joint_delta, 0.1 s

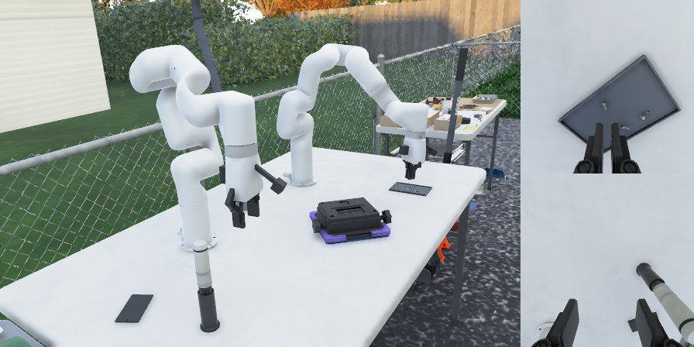R joints -8 -17 -14 130 -5 66 -28, 416 -489 252, 0 -1 -100, 15 -99 1, 61. L joints 9 16 -29 127 15 43 22, 492 471 67, -5 -7 -100, 80 -60 0, 8. Camera 1039 -1213 677, -59 74 -32, 80 60 -7

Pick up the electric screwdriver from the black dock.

R471526457463493510461500 L500500500500500500500501
